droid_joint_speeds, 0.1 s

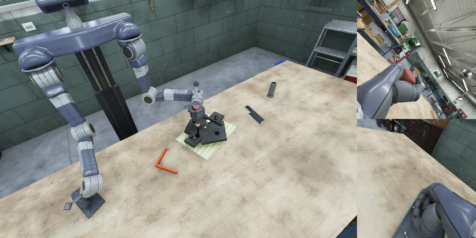R joints -4 27 10 51 -40 -100 148, 439 -350 -2, 15 -25 -96, -83 -55 2, 0, tips 18 39 105, 20 52 107, 6 44 68, -10 40 60, -21 39 55. L joints 34 9 15 78 98 -86 -4, 465 281 265, 26 -95 14, -96 -28 -9, 0, tips 36 -63 102, 20 -35 72, 6 -34 71, -9 -31 65, -22 -30 63. Torso joints 650. Base. Camera 1007 -14 829, -67 30 -68, 51 85 -12

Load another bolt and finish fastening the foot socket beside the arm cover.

[-0.01, -0.03, -0.01, 0.18, -0.01, -0.12, -0.09, 1.00, 0.000, 0.000, 0.000, 0.000, 0.000, 0.000, 0.000, 0.000, -0.017, 0.000, 0.009, -0.015, -0.004, 0.010, -0.011, 0.00, 0.00, 0.00, 0.00, 0.00, -0.01, 0.00, 0.99, 0.000, 0.000, 0.000, 0.000, 0.000, 0.000, 0.000, 0.000, 0.000, 0.000, 0.000, 0.000, 0.000, 0.000, 0.000, 0.000, 0.000, 0.000, 0.00]
